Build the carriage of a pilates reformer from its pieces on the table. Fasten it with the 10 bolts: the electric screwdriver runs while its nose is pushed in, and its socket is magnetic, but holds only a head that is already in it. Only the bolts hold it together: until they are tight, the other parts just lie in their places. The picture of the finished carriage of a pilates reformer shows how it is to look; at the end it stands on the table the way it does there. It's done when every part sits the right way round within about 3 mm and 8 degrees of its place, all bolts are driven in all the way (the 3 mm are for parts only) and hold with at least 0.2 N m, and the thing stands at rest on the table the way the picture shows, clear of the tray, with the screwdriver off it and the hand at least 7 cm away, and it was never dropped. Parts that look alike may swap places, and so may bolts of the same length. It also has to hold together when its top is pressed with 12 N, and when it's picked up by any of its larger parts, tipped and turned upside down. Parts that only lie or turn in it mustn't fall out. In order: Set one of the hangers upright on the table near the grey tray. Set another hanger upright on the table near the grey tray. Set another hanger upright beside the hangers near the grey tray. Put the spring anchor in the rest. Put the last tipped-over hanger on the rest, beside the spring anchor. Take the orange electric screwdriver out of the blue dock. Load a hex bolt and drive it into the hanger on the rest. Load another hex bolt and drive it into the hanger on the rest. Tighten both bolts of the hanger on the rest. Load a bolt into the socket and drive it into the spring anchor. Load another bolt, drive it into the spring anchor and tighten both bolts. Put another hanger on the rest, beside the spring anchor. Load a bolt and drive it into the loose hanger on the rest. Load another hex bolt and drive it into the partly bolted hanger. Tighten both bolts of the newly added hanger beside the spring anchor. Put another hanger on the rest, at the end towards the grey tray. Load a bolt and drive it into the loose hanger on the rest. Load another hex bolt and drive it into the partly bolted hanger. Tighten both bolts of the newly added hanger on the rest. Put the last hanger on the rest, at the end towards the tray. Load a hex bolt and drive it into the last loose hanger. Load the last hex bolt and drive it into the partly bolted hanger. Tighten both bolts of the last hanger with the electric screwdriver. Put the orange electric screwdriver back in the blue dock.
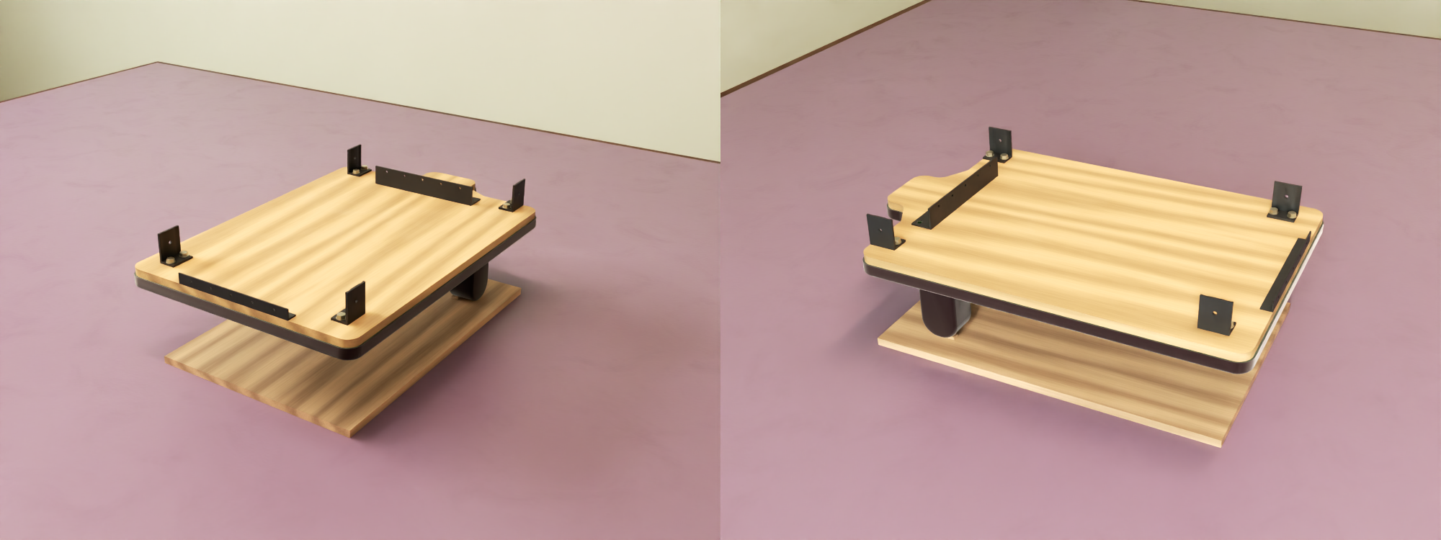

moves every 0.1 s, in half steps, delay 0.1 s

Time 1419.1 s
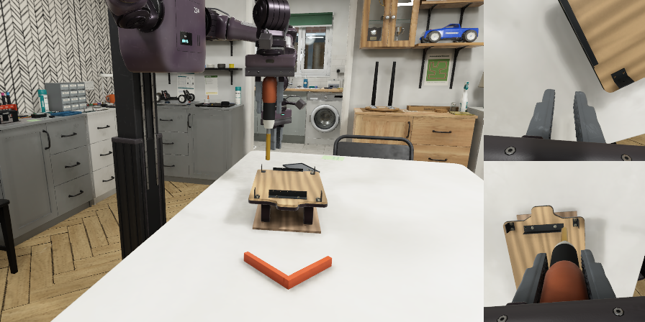C514 R516523456500600499401500511034e447429443 L529562537500600501439500421020e539467605

L514502524500464500500
L514504524500464500500
L512504524500466500500e502502520
L512504524500466500500
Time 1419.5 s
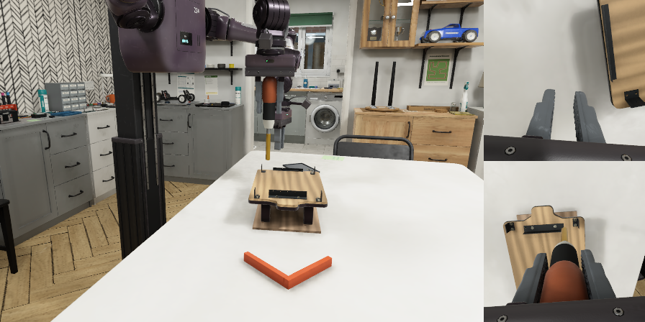C514 R516523456500600499401500511034e447430443 L533563541500600501463500407020e539468610

L514504524500464500500
L514504524500464500500
L514504526500464500500
L514504526500464500500
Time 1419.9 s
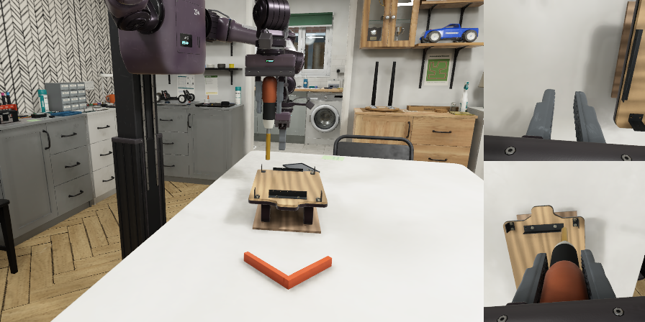C514 R516523456500600499401500511034e446430443 L536564546499600501490501401020e539470615

L514504524500464498500
L514504524500464498500e498498516
L514504524500464500500e500488514
L516504524500464500500e500486512
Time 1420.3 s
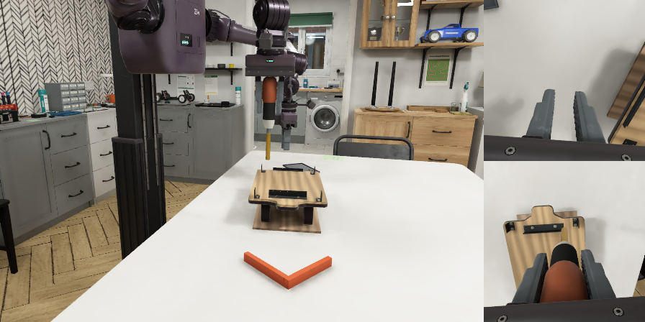C514 R516523456500600499401500511034e447430443 L540565551500600500518501402020e538469619

L516504522500466500500
L514504522500466500500
L512504524500464500500
L514504524500464500500
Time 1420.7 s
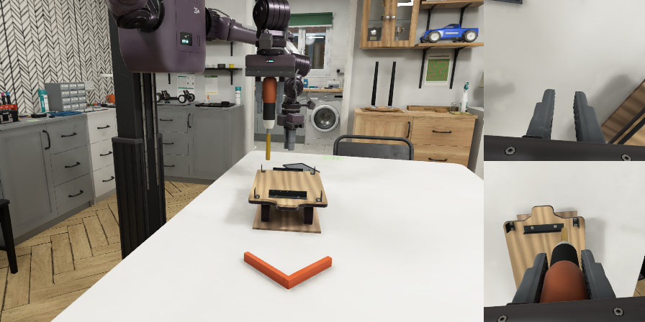C514 R516523456500600499401500511034e447429443 L543566556499600501544501410020e538469624

L514506524500464500500
L512506522500464498500
L514506524500464498500
L514506524498464500500
